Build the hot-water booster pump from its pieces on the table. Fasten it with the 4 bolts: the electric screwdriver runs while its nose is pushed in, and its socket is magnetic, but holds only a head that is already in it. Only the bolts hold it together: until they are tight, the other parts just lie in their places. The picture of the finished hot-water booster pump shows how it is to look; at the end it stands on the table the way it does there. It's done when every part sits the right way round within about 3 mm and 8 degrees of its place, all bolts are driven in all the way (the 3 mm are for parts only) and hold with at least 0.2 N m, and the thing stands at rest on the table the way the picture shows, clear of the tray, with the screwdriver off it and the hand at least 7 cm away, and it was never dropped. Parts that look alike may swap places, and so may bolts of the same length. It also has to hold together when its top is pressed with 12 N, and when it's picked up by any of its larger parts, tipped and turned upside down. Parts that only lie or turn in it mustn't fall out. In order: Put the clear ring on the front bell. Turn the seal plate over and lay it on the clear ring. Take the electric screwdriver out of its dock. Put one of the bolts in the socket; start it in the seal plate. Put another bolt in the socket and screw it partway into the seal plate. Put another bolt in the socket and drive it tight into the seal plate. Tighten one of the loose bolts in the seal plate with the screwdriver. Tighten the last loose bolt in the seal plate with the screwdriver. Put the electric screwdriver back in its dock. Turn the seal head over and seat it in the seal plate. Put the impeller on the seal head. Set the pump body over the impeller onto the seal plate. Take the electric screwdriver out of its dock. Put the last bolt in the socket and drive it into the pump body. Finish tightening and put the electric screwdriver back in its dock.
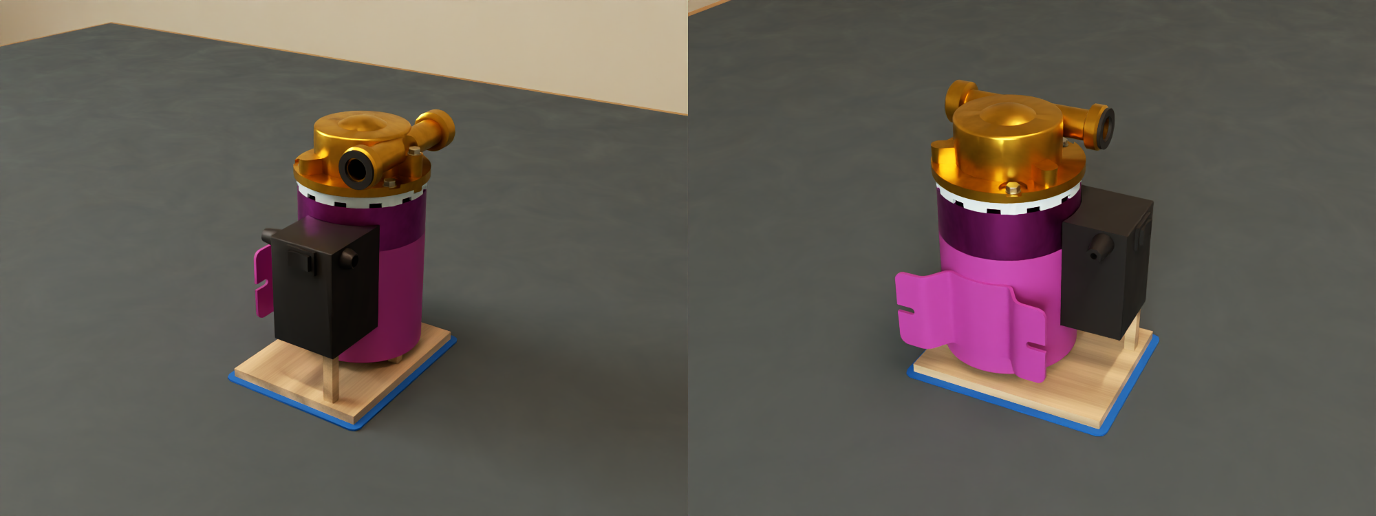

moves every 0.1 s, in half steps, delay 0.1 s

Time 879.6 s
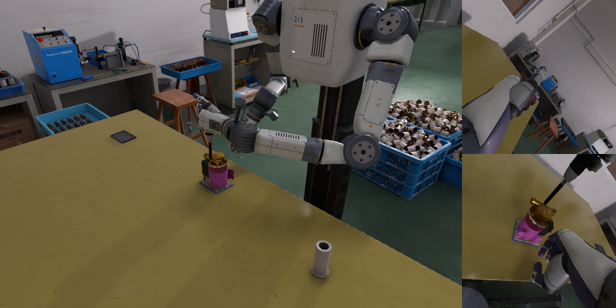C530 R504656519500600500407500462004t517533606i518561607m506543574r490540566l479539559e553611608 L478603507496495600600504505000t566405580i522451582m505453581r488457578l470449578e585616447

hold
L499508498
hold
hold
hold
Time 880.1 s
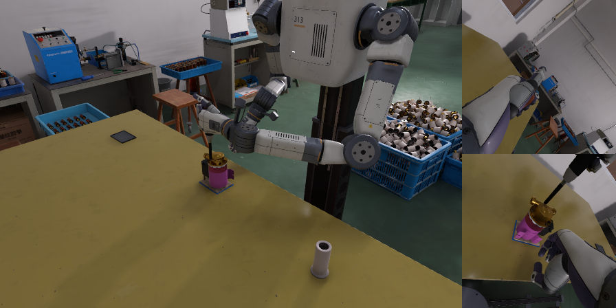C530 R504656519500600500407500462004t517533606i518561607m506543574r490540566l479539559e553611608 L478603507496495600600504505000t566405580i522451582m505453581r488457578l470449578e585616447

hold
hold
hold
L499508498
hold
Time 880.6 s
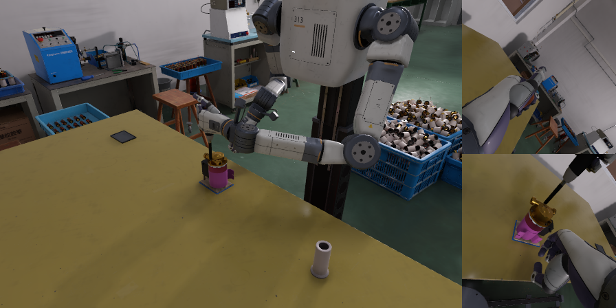C530 R504656519500600500407500462004t517533606i518561607m506543574r490540566l479539559e553611608 L478603507496495600600504505000t566405580i522451582m505453581r488457578l470449578e585616447

hold
hold
hold
hold
hold
